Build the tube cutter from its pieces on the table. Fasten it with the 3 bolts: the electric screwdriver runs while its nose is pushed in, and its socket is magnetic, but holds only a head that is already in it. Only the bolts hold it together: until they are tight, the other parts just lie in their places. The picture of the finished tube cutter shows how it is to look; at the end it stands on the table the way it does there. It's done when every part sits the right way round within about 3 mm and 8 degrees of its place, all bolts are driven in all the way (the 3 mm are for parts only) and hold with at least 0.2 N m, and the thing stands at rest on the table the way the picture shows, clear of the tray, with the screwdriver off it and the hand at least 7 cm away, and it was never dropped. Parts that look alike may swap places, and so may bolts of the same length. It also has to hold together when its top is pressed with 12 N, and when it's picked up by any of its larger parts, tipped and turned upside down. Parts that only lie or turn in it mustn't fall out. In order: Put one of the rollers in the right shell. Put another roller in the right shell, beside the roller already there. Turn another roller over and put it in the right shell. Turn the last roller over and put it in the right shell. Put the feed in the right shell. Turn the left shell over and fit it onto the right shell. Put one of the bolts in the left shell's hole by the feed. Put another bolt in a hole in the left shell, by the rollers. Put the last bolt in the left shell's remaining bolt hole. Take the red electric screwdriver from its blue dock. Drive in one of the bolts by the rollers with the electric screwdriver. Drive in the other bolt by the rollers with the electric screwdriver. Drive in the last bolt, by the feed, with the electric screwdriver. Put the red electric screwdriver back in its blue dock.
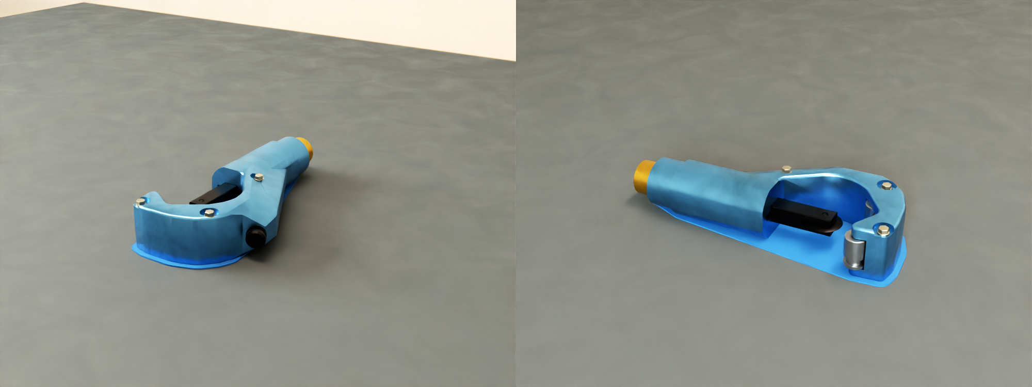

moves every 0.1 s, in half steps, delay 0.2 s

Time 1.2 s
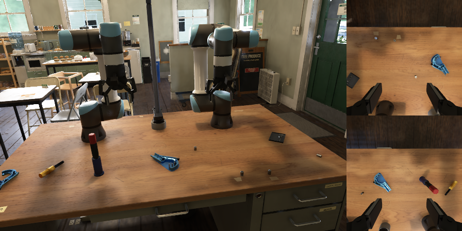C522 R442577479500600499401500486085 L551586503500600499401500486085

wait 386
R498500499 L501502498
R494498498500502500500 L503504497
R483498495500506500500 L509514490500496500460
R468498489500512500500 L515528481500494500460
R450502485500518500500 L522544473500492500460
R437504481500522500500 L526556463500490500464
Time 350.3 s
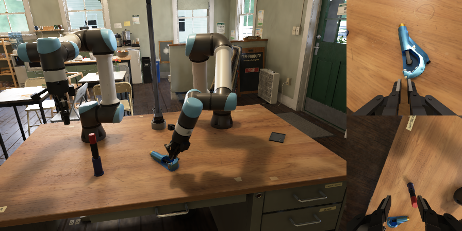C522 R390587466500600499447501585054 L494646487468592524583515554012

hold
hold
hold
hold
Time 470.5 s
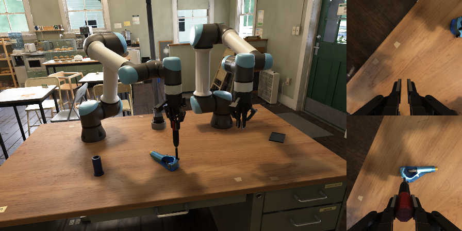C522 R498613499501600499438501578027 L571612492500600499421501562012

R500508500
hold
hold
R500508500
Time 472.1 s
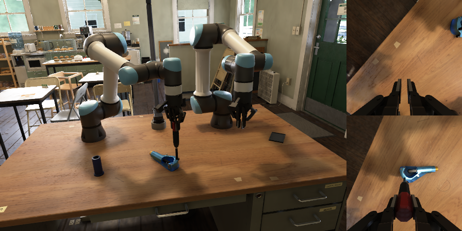C522 R498614499500600500438501578027 L571612492500600499421501562012

hold
hold
R500508500
hold
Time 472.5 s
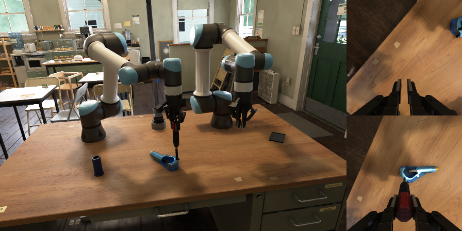C522 R498614499500600500438501578027 L571612492500600499421501562012

hold
R500508500
hold
hold
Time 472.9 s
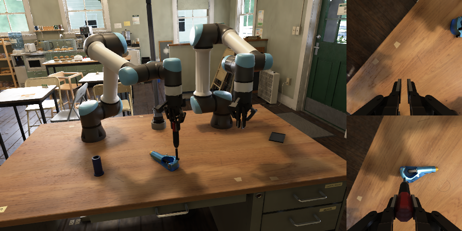C522 R498614499500600500437501578028 L571612492500600499421501562012

hold
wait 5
R498506501
R498502501
R500496500
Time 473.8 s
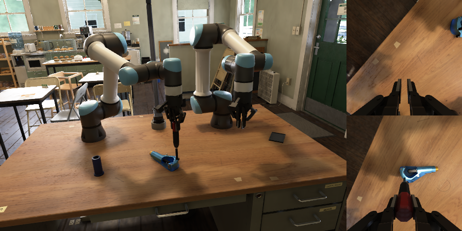C522 R498614499500600500438501578028 L571612492500600499421501562012

R500490500
R500484500
R498476501
R492478506
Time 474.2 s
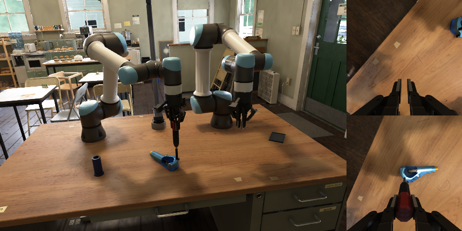C522 R497613499501600499438501579028 L571612492500600499421501562012

R484482514
R473490526
R465494532
R460498535
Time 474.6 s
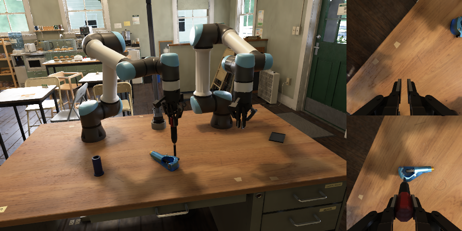C522 R495609502501600499438501579027 L571612492500600499421501562012

R460500533
R471502523
R483504516
R494504507
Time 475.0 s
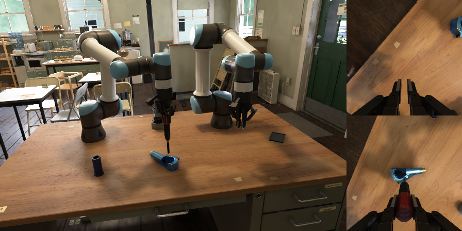C522 R486609509501600499438501578027 L571612492500600499421501562012

R498502501
hold
hold
hold
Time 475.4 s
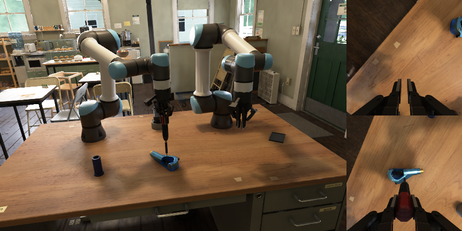C522 R485610510501600499438501579028 L571612492500600499421501562012

hold
R500500500
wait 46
R502500501
hold
R501498498
hold
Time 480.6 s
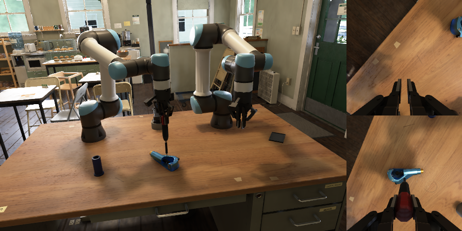C522 R485610510501600499438501579027 L571612492500600499421501562012

R501500498
R504500499
R504500501
R501498504
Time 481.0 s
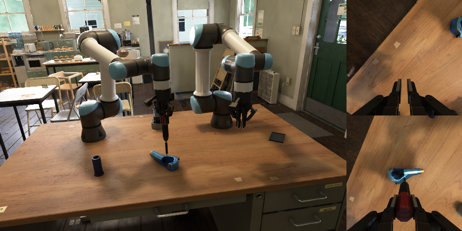C522 R485611510501600499438501579027 L571612492500600499421501562012

R498498506
R497500505
R494500500
R495498497
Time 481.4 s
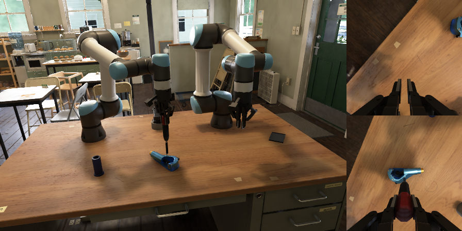C522 R485611510501600499438501579027 L571612492500600499421501562012

R497496495
R499498496
R502500494
R503500495
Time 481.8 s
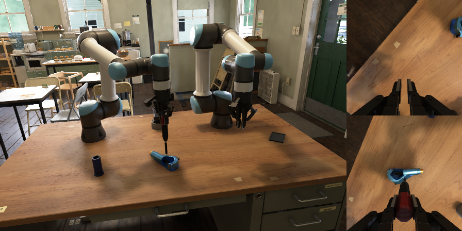C522 R484611510501600499438501578027 L571612492500600499421501562012

R504498499
R505498503
R503500505
R499500504
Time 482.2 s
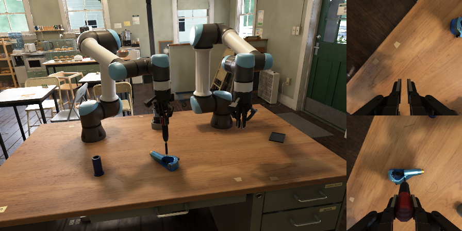C522 R485611509501600499438501579027 L571612492500600499421501562012

hold
R498498499
hold
hold
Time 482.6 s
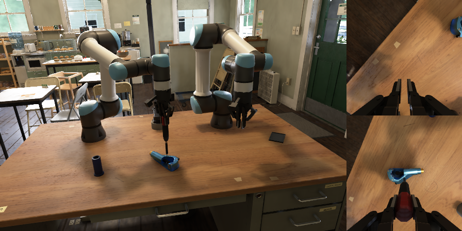C522 R485611510501600499438501579027 L571612492500600499421501562012

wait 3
R500500500
R500504500
R500506500
R500506500
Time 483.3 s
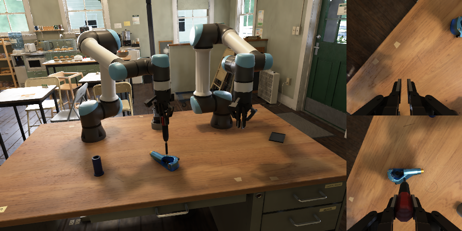C522 R485611510501600499438501579027 L571612492500600499421501562012

hold
R500506500
R500508500
hold
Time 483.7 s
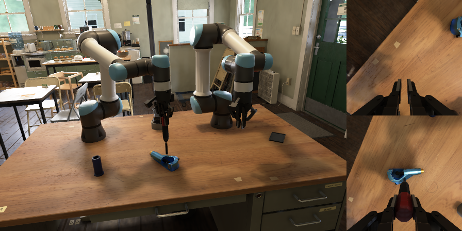C522 R485612510501600500438501579027 L571612492500600499421501562012

hold
hold
R500506500
hold
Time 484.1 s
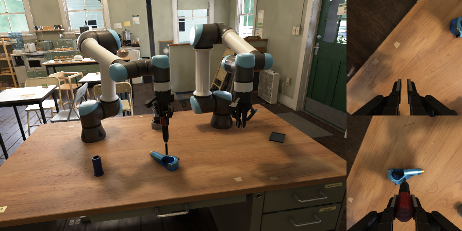C522 R485612510500600500438501579027 L571612492500600499421501562012

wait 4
R500506500
R500508500
hold
hold
hold
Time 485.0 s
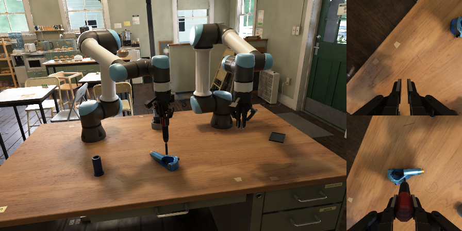C522 R485613510500600500438500579027 L571612492500600499421501562012

hold
hold
hold
hold
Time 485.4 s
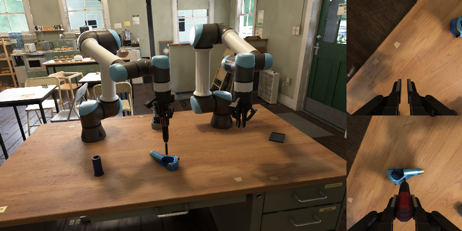C522 R485613510500600500438500579027 L571612492500600499421501562012

R500508500
hold
hold
hold
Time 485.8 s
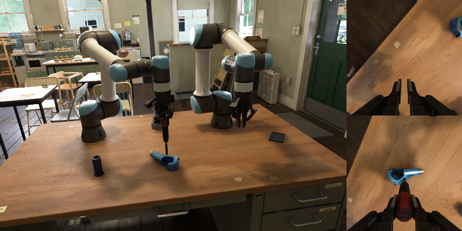C522 R485613510500600500438500578027 L571612492500600499421501562012

hold
R499508502
hold
hold
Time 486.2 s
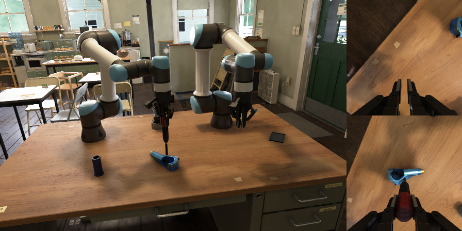C522 R485613510500600500438500578027 L571612492500600499421501562012

hold
hold
R500508500
hold
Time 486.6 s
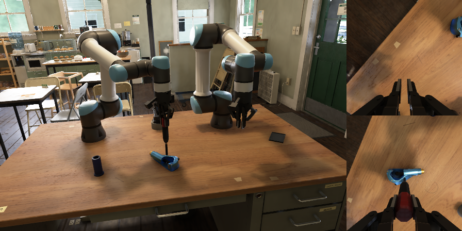C522 R485613510500600499438501578027 L571612492500600499421501562012

hold
hold
R500508500
hold
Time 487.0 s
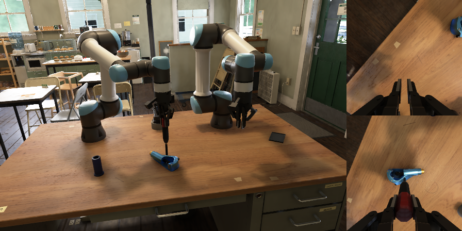C522 R485613510500600500438500578027 L571612492500600499421501562012

hold
hold
R499508502
hold
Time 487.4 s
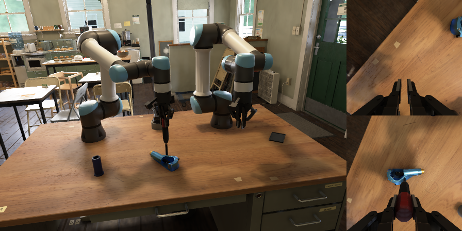C522 R485614510500600500438500578027 L571612492500600499421501562012

hold
hold
R500508500
hold
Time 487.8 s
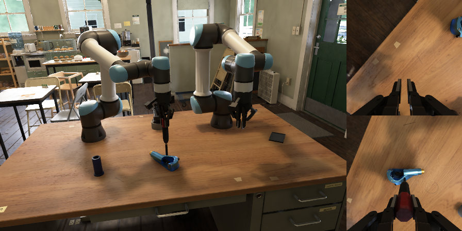C522 R485614510500600499438501579027 L571612492500600499421501562012

hold
hold
R498508499
hold
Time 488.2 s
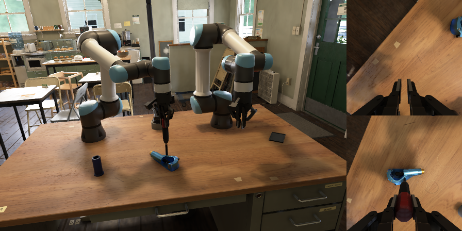C522 R485614510500600500438500579027 L571612492500600499421501562012

hold
hold
R499508502
hold
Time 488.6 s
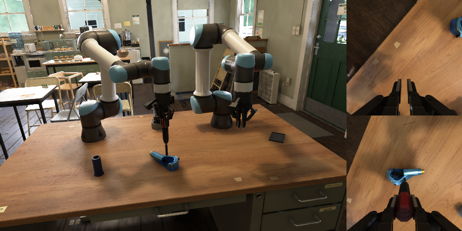C522 R485614510501600500438500578027 L571612492500600499421501562012

hold
R500508500
hold
hold
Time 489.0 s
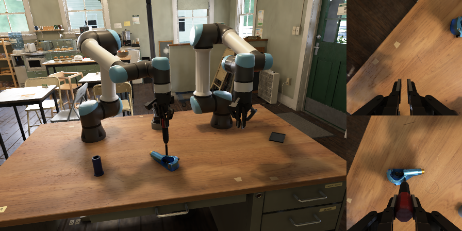C522 R485614510500600500438501578027 L571612492500600499421501562012

hold
hold
hold
hold
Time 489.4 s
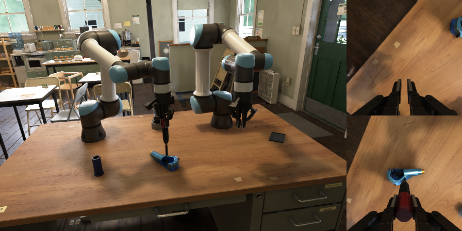C522 R485614510500600500438500578027 L571612492500600499421501562012

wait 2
R500508500
hold
R500506500
R499502502
R498496501
R498486501
R498476499
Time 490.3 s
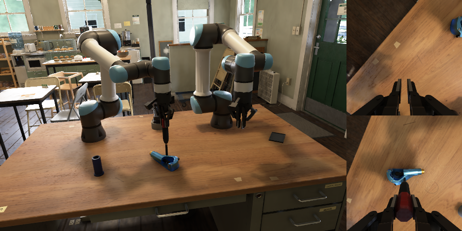C522 R485614510500600500438501578027 L571612492500600499421501562012

R498464499
R488462497500502500500
R477458494500506500500
R460454487500510500500
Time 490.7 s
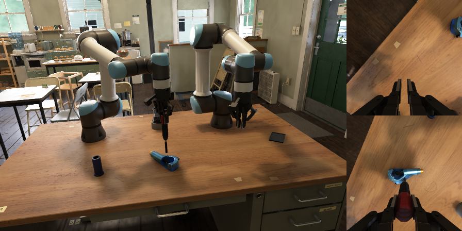C522 R484609510501600499438501579028 L571612492500600499421501562012

R442452483499512502500
R428452481500514500500
R420454481500516500500
R418458481501518502500
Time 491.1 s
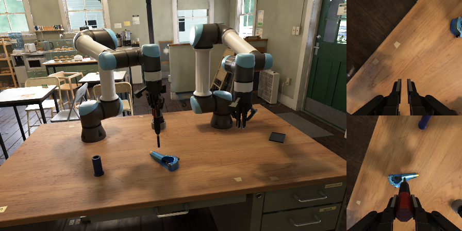C522 R474599507501600499445501583027 L571612492500600499421501562012

R418464481501518502500
R419468479499516502500
R419470479499518502500
R419474479499518502500
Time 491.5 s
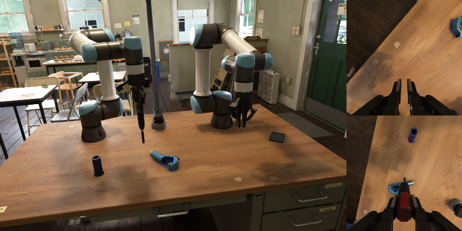C522 R456590502501600499456501590027 L571612492500600499421501562012

R419476479499518502500
R417480478499518502500
R415484478499518502500
R411488477501518502500
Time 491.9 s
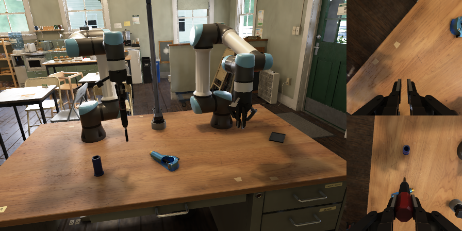C522 R438585497501600499469501595027 L571612492500600499421501562012

R413492477501518502500
R412500479499518502500
R414508480499518502500
R430520482499514502500
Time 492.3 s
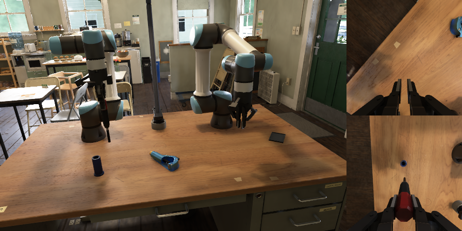C522 R418583492500600499483501598027 L571612492500600499421501562012

R452534487500510500500
R473548493499506502500
R486558496
R497562497
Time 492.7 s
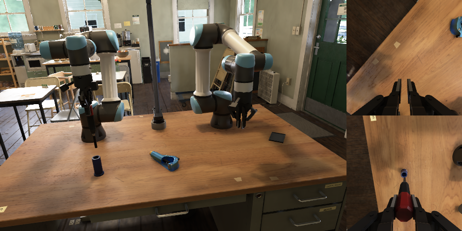C522 R405589489500600499492501600027 L571612492500600499421501562012

R501566498
R502568501
R499564502
R501560502
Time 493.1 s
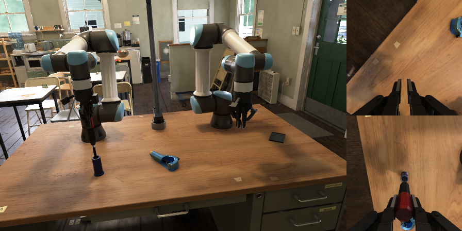C522 R404603488499600500493500600027 L571612492500600499421501562012

R502554501
R502544501
R500532500
R500520500
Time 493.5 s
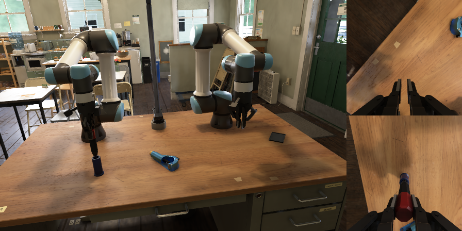C522 R404616488499600500493500600027 L571612492500600499421501562012

R500510500
R500504500
R500502500
hold
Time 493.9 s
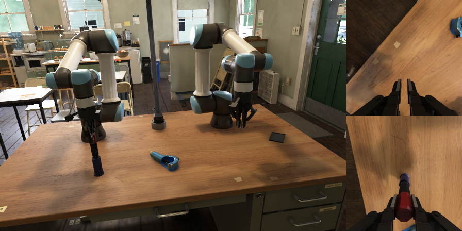C522 R404620488500600499493501600027 L571612492500600499421501562012

hold
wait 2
R500500500500500500523
R500502500
hold
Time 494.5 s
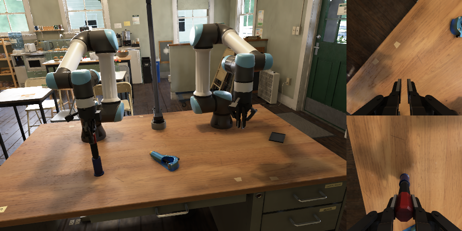C522 R404621488500600499493501600029 L571612492500600499421501562012

hold
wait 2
R500498500
R500488500
R500476500
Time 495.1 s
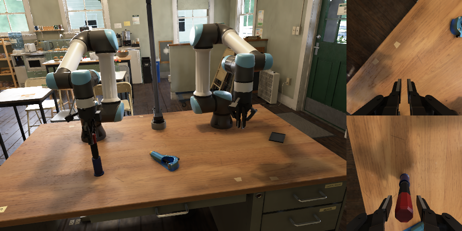C522 R404621488500600499493501600051 L571612492500600499421501562012

R500460500
R500444500
R500438500
R499442502
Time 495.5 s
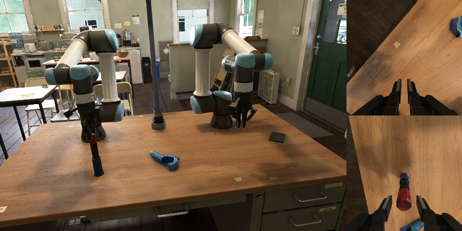C522 R404614488500600499493501600051 L571612492500600499421501562012

R500456500
R500474500
R500490500
hold
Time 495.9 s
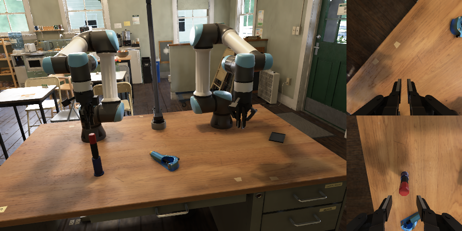C522 R404603488500600499493501600051 L571612492500600499421501562012

R500500500
hold
hold
hold
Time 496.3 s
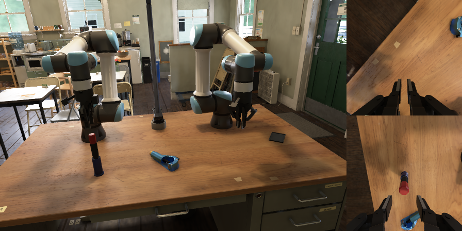C522 R404602488500600499493501600051 L571612492500600499421501562012

hold
hold
hold
hold
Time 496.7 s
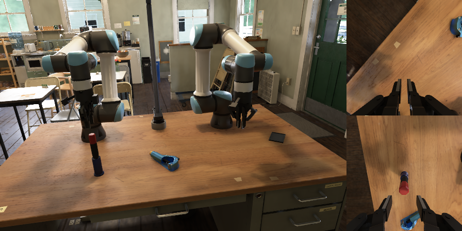C522 R404602488500600499493501600051 L571612492500600499421501562012

hold
hold
hold
hold
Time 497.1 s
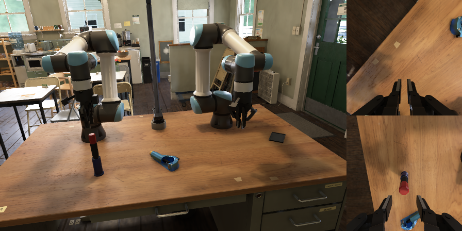C522 R404602488500600499493501600051 L571612492500600499421501562012

done
